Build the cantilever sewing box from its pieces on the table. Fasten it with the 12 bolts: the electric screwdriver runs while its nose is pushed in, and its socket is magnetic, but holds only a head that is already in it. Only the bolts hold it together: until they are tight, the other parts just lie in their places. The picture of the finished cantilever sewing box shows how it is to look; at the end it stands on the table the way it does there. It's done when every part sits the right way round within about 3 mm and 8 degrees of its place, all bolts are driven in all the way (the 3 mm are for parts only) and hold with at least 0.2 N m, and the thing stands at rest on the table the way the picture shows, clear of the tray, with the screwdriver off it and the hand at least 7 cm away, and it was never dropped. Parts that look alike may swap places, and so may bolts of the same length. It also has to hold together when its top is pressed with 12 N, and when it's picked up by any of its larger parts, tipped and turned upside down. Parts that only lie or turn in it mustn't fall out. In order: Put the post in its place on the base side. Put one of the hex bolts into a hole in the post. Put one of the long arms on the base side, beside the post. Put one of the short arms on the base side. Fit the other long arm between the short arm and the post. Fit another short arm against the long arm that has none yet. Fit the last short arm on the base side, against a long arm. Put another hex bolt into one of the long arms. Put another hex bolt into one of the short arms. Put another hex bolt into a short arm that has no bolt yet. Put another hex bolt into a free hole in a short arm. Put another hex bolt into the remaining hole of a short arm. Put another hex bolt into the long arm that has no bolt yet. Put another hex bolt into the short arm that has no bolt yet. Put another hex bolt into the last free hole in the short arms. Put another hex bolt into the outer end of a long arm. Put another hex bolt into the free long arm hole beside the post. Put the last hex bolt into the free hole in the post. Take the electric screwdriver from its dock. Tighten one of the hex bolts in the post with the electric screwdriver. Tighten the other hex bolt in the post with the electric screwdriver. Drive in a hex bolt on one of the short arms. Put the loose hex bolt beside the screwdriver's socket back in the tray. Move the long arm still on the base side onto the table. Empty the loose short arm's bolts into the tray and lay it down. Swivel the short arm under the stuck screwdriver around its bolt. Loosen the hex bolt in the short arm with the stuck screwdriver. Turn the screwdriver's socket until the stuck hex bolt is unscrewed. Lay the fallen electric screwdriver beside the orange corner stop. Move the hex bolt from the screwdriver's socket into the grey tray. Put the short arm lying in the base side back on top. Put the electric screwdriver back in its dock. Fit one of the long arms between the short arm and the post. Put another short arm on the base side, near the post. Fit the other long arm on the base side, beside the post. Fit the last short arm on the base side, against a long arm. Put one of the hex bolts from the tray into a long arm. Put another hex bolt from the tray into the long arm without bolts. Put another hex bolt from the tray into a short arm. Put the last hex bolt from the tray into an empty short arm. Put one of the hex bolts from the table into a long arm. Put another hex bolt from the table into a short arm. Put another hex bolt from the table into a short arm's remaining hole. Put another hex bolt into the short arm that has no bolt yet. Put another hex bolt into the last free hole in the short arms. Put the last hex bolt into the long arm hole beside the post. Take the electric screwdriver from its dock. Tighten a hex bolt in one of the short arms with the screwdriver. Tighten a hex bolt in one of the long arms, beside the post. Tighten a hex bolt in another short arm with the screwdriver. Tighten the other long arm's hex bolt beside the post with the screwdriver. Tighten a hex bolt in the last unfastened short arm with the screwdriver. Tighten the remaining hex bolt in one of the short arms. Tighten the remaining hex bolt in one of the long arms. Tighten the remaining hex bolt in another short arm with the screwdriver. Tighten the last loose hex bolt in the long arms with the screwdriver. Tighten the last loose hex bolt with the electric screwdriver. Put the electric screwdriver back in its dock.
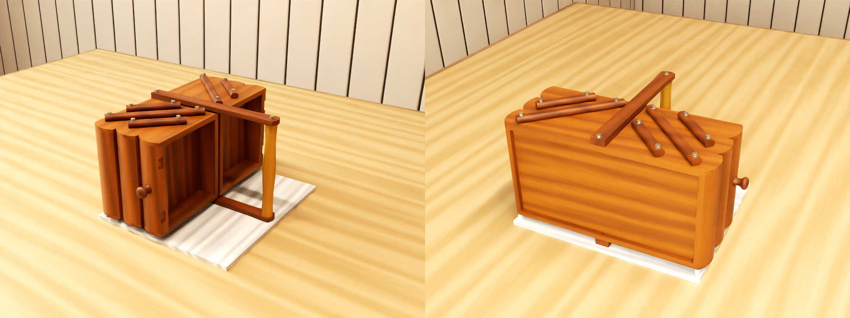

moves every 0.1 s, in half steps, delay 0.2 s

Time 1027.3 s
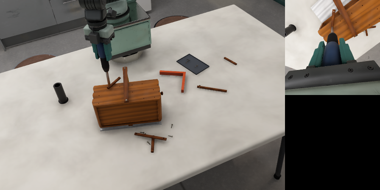C544 R451654462498600496594500466035e463552532

hold
R503524503505500511500
hold
R503522503
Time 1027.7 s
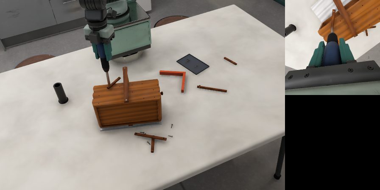C544 R451654462498600496594500466035e463552532

R504522504507500513500
hold
R506524503507500516500
hold
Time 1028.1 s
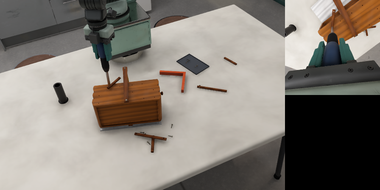C544 R451654462498600496594501466035e463552532

hold
R506522503507500516500
hold
R504524504
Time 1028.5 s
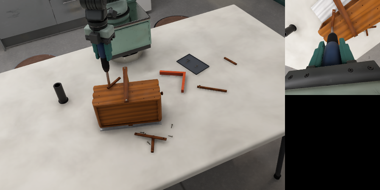C544 R451654462497600496594501466035e463552532

hold
hold
hold
hold
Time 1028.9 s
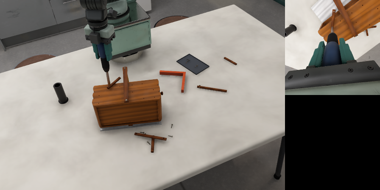C544 R451654462497600496594501466035e463552532

hold
R506522503
hold
hold
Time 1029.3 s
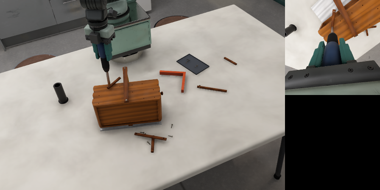C544 R451654462497600496594501466035e463552532

Re511510482
hold
hold
hold
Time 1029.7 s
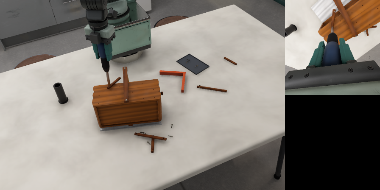C544 R451654462497600496594502466035e462552532

hold
hold
hold
hold
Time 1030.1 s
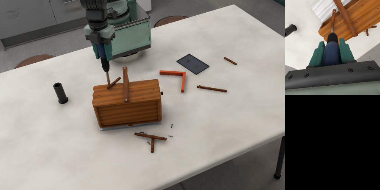C544 R451654462497600496594501466035e461552532

hold
R506524503507498516500
hold
R506524503508500517500
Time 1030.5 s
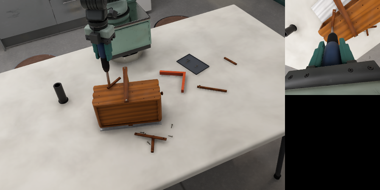C544 R451654462497600496594502466035e462552532

R506522503509500519500
R507522504
R507524504508498520500
hold
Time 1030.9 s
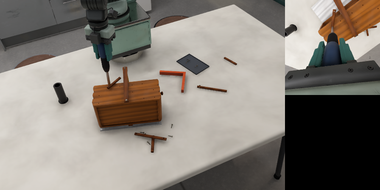C544 R451654461496600497594502466035e462552532

R504524504509500519500
hold
hold
hold
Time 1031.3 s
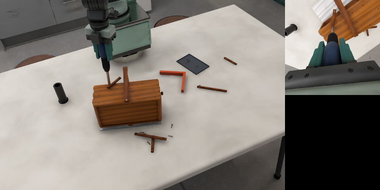C544 R452654462495600497594503466035e462552532

hold
hold
hold
hold
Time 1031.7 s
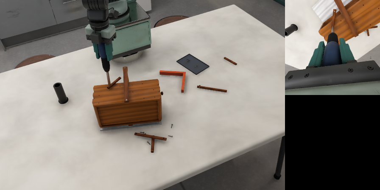C544 R452654462495600497594503466035e462552532

hold
hold
hold
Re519512479
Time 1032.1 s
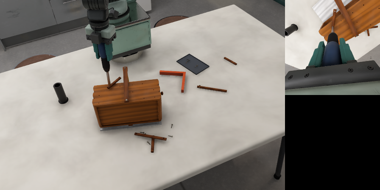C544 R452654461495600497594504466035e462552532

hold
R504522504508498517500
hold
hold
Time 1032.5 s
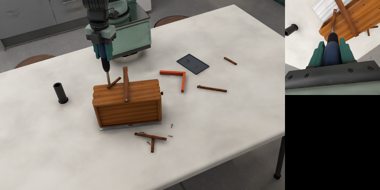C544 R452654462495600497594504466036e462552532

R504524504
hold
hold
hold
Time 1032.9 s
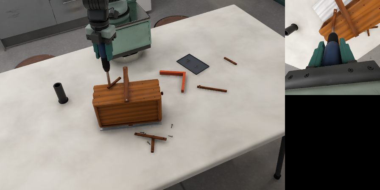C544 R452654462494600497594504466036e461552532

hold
hold
hold
hold
